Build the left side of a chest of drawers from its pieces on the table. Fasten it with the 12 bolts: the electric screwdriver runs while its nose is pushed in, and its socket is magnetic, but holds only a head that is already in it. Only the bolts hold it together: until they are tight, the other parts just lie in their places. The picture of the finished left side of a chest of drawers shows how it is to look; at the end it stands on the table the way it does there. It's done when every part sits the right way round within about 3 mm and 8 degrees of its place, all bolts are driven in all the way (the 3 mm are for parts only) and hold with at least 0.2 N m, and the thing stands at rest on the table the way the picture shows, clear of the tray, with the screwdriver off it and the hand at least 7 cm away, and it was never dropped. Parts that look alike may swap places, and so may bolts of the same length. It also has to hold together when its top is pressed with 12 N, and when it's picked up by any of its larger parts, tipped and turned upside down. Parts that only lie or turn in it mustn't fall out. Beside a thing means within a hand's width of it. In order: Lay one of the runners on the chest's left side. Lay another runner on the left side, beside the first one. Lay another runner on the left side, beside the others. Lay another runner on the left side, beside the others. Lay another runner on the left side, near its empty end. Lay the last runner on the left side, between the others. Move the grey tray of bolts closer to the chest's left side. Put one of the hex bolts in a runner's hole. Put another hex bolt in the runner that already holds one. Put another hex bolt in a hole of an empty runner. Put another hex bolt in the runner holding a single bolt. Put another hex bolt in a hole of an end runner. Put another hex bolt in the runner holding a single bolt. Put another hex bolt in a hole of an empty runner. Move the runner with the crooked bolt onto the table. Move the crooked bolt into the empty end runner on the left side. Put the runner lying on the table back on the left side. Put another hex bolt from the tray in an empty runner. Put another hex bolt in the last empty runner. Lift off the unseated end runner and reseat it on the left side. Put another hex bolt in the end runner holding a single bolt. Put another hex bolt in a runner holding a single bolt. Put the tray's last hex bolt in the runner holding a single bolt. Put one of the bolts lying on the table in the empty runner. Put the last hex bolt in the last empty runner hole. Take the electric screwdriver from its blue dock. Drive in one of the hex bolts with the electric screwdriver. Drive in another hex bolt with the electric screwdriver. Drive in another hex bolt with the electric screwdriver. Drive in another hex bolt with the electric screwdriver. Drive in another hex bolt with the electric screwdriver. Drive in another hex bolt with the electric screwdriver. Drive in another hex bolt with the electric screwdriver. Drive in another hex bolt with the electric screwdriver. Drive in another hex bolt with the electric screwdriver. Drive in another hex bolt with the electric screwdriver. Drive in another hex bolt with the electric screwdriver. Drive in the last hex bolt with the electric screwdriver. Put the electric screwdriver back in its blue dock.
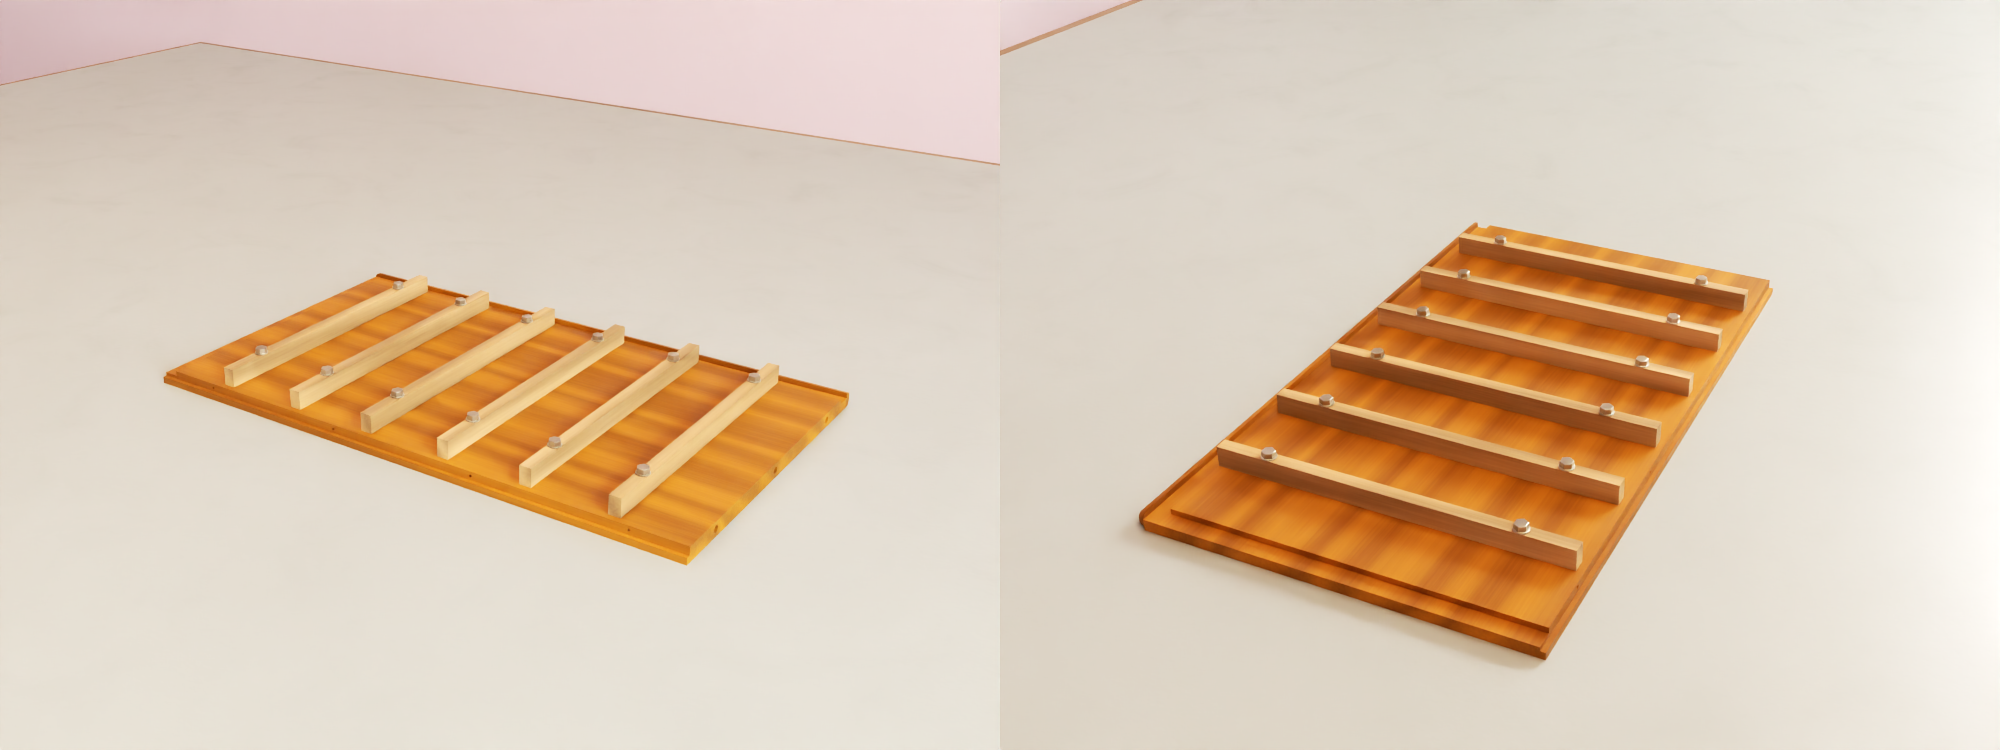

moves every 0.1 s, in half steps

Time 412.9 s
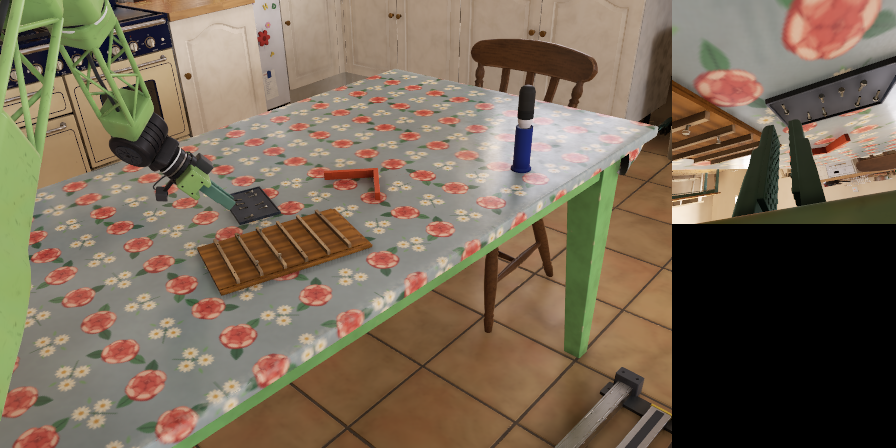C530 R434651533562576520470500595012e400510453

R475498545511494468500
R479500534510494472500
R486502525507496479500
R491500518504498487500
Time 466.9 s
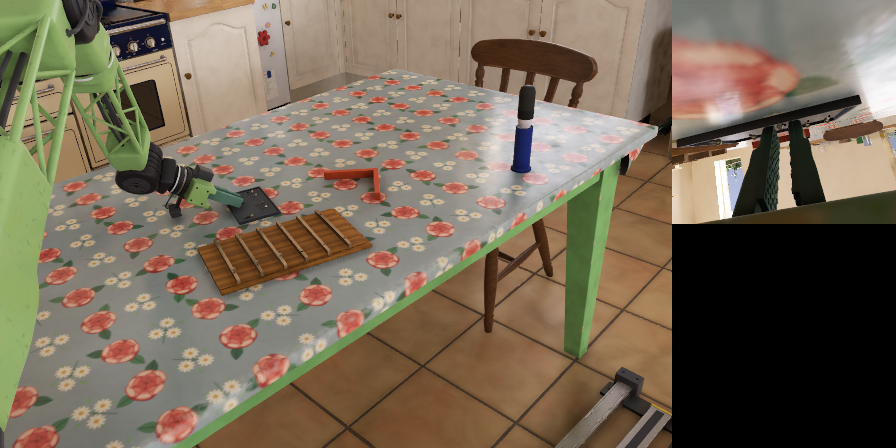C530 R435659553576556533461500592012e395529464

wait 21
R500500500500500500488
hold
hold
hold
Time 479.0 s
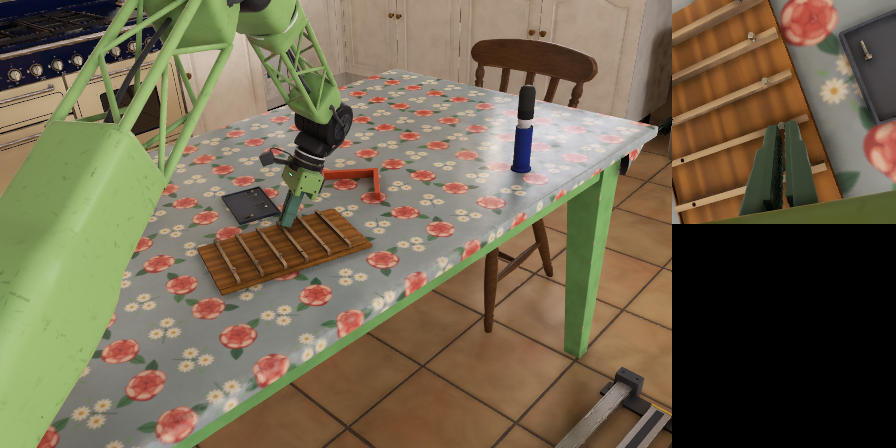C530 R458658518459589480467507594006e460520453

hold
hold
hold
hold
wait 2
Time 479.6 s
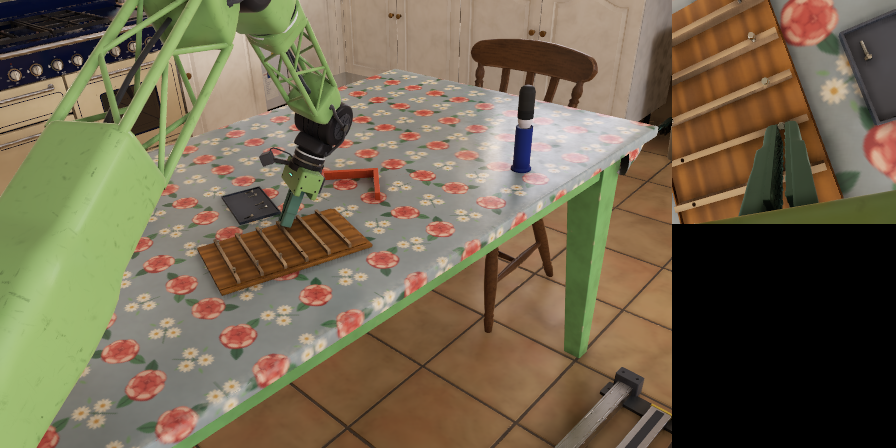C530 R458658518459589480467507594006e460520453

R500504500
R500498500
hold
hold
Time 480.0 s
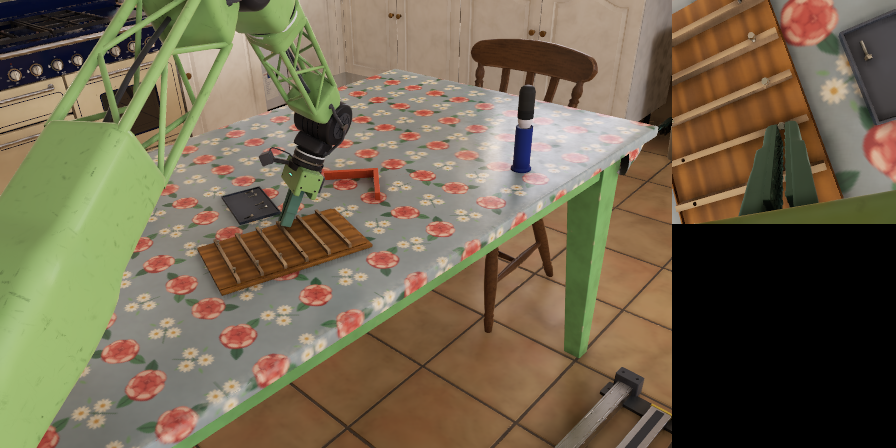C530 R458658518459589480468507594006e460520453

hold
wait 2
R500500502500500500514
R500500502500500500506
R500500500
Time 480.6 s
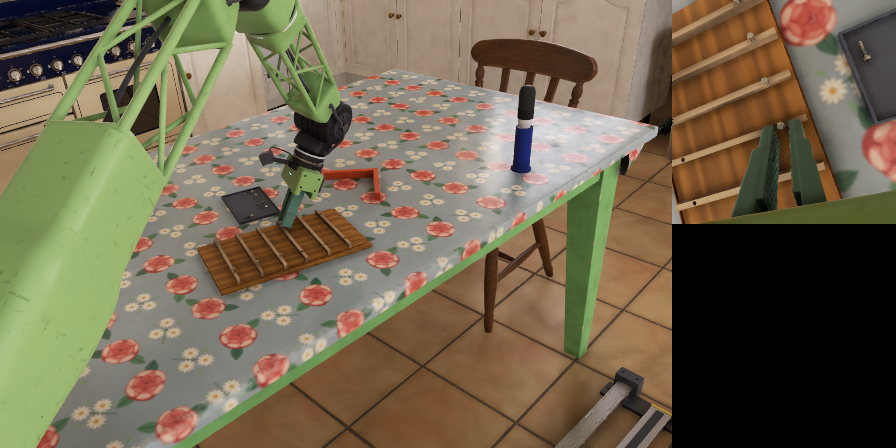C530 R458658518459589480468507594011e460520453

hold
hold
hold
hold
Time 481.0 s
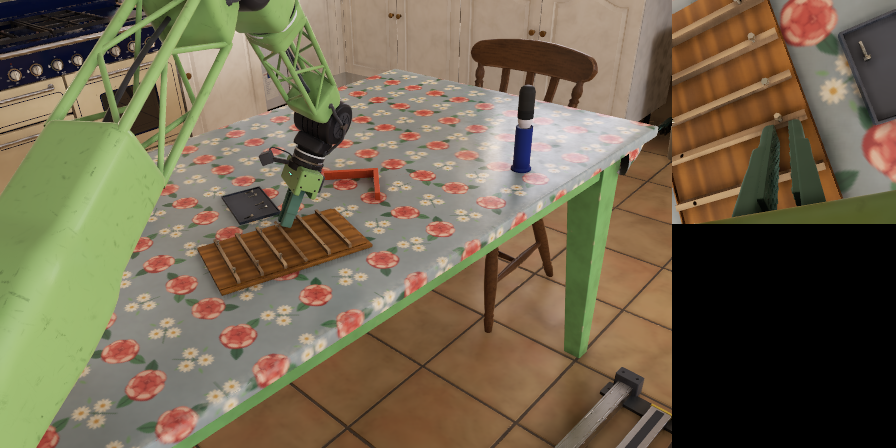C530 R458658518459589480468507594012e460520453

hold
hold
hold
hold
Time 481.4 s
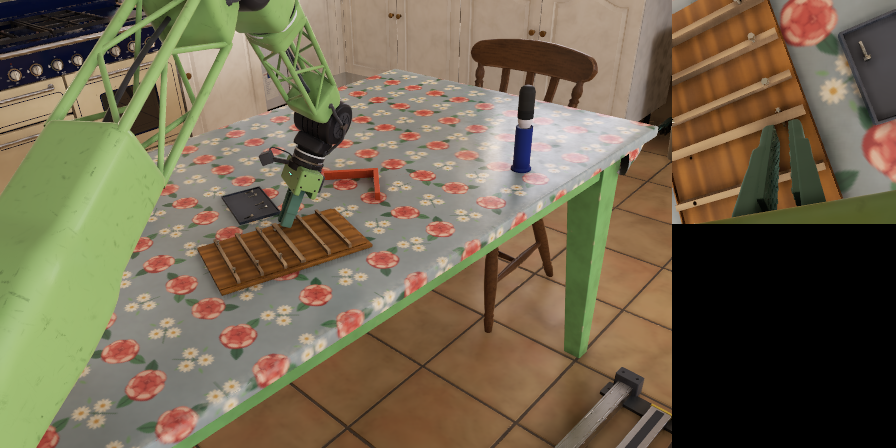C530 R458658518459589480468507594012e460520453

hold
hold
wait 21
R500496500
R500490500
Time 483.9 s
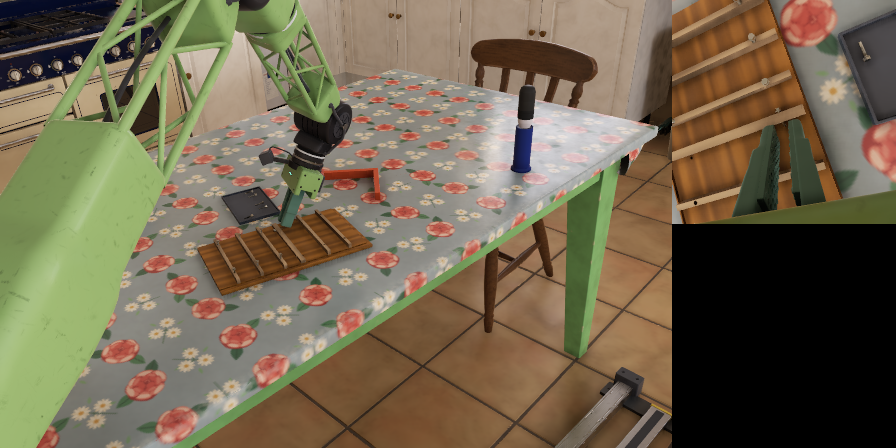C530 R458658518459589480468507594012e460520453

R500482498500502500500
R500472498500502498500
R500468498497506494506
R502472498496512488500
